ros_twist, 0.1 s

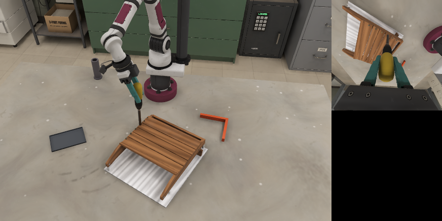R 325 -33 244, 2 33 -94, -100 4 0, 35. Camera 1177 185 997, -72 -10 -69, -13 99 0

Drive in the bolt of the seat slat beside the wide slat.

twist: {linear: {x: 0.000, y: 0.000, z: 0.000}, angular: {x: 0.00, y: 0.00, z: 0.00}}
gripper: {position: 0.026}
